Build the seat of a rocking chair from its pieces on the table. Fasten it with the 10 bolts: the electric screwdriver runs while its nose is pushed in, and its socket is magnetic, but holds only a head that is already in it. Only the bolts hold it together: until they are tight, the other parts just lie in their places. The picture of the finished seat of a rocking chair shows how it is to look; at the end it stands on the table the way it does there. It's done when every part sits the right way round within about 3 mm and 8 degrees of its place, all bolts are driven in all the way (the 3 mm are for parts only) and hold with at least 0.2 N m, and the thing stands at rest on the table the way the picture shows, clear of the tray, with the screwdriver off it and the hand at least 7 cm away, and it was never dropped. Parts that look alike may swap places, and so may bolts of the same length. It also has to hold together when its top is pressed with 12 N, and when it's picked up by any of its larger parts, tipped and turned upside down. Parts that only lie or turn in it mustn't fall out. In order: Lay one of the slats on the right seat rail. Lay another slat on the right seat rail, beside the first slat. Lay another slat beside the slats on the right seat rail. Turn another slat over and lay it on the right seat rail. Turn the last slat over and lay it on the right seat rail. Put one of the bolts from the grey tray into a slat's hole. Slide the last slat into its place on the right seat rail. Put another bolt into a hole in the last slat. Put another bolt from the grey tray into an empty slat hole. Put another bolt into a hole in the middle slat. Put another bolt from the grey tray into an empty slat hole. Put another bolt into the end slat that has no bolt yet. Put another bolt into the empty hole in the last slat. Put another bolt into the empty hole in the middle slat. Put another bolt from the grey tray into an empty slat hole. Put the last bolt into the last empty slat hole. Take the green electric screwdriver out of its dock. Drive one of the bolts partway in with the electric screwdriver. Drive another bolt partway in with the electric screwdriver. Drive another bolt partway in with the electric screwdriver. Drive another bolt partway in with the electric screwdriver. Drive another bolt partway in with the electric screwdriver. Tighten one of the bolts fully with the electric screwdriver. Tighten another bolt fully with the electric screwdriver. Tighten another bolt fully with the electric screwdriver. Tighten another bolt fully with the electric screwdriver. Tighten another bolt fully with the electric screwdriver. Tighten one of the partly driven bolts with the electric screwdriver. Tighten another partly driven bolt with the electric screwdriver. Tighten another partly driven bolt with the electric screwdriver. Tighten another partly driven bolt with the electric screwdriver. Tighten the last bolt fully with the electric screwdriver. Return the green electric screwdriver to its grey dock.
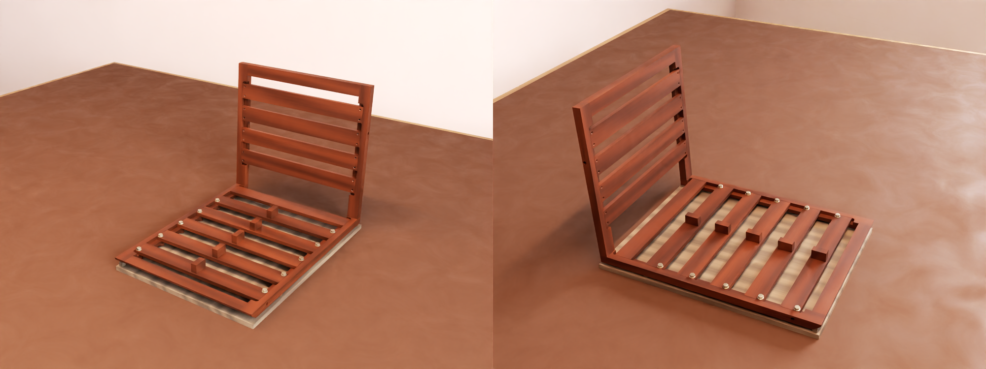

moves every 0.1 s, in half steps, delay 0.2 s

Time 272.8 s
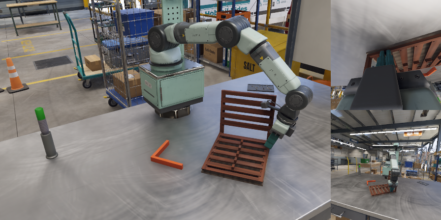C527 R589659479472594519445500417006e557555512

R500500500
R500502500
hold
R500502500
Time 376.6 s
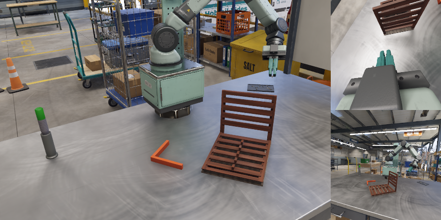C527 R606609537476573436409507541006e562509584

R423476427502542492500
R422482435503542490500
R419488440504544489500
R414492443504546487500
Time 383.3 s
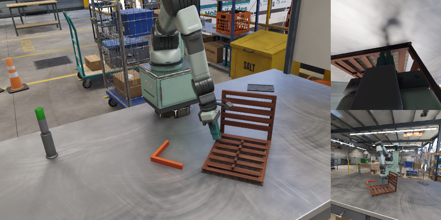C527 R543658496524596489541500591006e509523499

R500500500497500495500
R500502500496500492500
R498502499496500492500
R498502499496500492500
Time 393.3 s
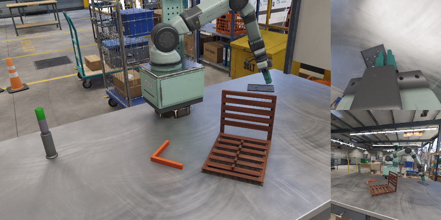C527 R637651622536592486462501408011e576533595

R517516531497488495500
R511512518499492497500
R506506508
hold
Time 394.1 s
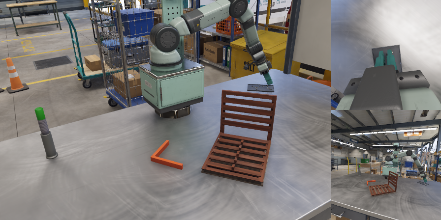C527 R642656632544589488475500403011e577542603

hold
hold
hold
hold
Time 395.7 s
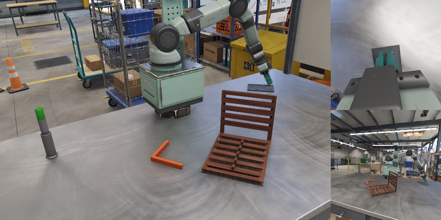C527 R642656632544589488475500403011e577542603

hold
hold
hold
hold
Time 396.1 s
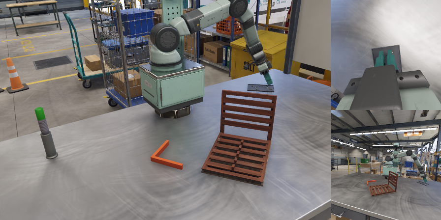C527 R642656632544589488475500403011e577542603

hold
hold
hold
hold
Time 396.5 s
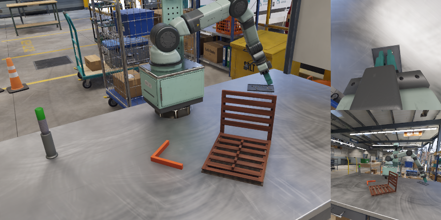C527 R642656632544589488475500403011e577542603

hold
hold
hold
hold
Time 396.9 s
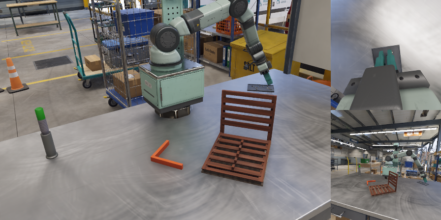C527 R642656632544589488475500403011e577542603

hold
hold
hold
hold
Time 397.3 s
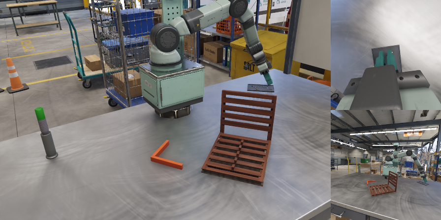C527 R642656632544589488475500403011e577542603

hold
hold
hold
hold
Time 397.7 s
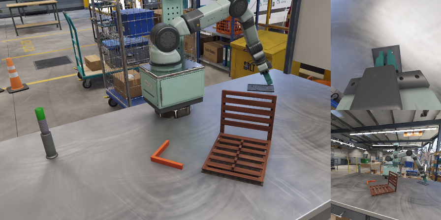C527 R642656632544589488475500403011e577542603

R500500500499500497500
R498502499497500491500
R498504499497500484500
R497504501496500480500
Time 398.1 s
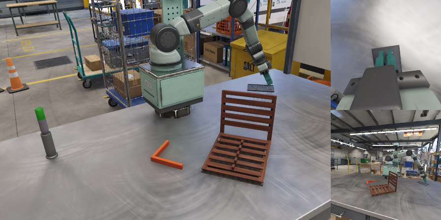C527 R642656632545588488475500403011e577542604

R497504501492500479500
R497506501493500477500e479510552
R498506499493500477500
R497506501493500477500
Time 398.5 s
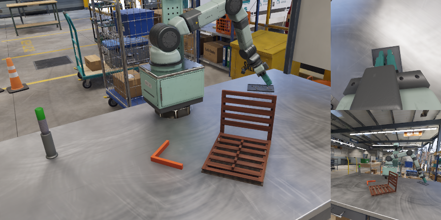C527 R642657632558580484475499403011e573541613

R497504501495502477500
R497506501496500480500
R499506502495500482500
R498508499496500486500
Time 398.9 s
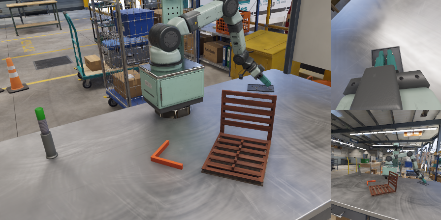C527 R641659632571568481474500403011e571545621

R498508499498500493500
R500506500
R499508502
hold
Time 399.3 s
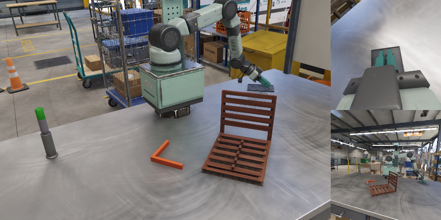C527 R641660632576562480475500403011e570549623

R500504500
hold
R500502500
R500502500
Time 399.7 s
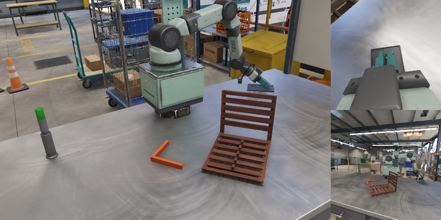C527 R641661632576562480475500403011e570550624

R500504500
hold
R500502500
R500504500
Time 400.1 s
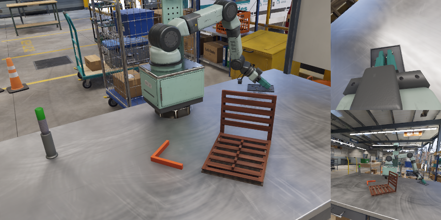C527 R641662632576562480475500403011e571551624

R500500500
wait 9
R500500500500500500496
hold
R500500500500500500497
hold
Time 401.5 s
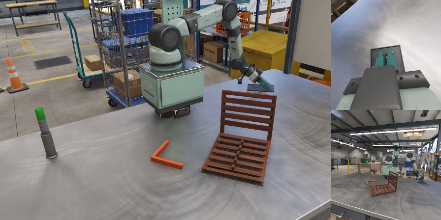C527 R641662632576562480475500403007e571551624

hold
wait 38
R500492500
R501480498
R503464484502504501500
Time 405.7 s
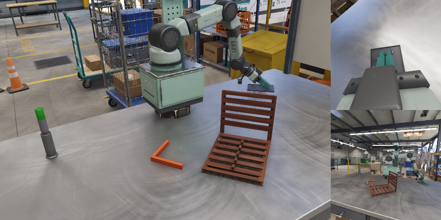C527 R641662632576562480475500403006e571551624

R503454465505510504500
R505446445506518506500
R506446430508522507500
R504446417512524508500e497436451
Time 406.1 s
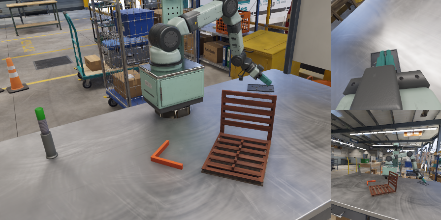C527 R641655629575563478471501404006e570544620

R500446410514526509500
R497448406512530508500
R495450404512530508500
R491454405514530509500
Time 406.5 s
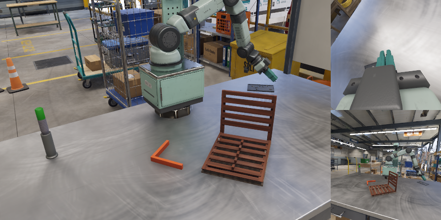C527 R642643612566569471455507411006e570530610

R488456406515530507500
R482458406513532506500
R476460404513532506500
R475460403513532506500
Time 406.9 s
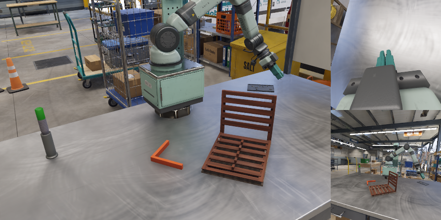C527 R640632590555576465435512425006e567518596

R471460407513534506500
R467460407515534507500
R463458406515534505500
R460460409513536504500
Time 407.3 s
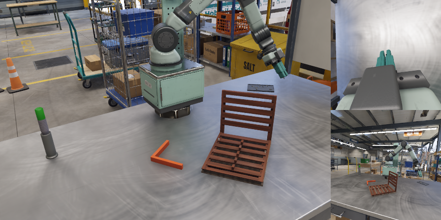C527 R635623570542582461418515445006e563510583

R458464411513538504500
R453466411514538502500
R449466412514538502500
R445468417514538502500
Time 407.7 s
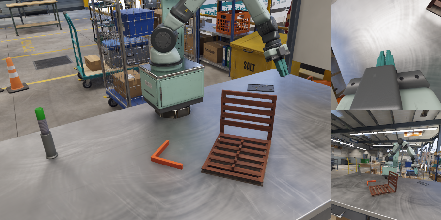C527 R626615550528587461406517471006e555502569

R437470416514540502500
R435474422515538501500
R433474421513540500500
R430478423513544498500
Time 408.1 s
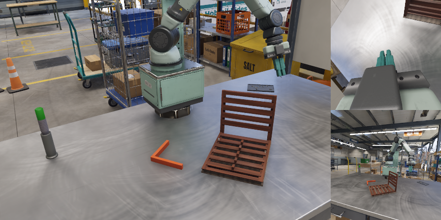C527 R614608531516592464402518501006e546497559

R429484428513544498500
R421488432513544498500
R417492439514546496500
R412500442513548494500e454488473
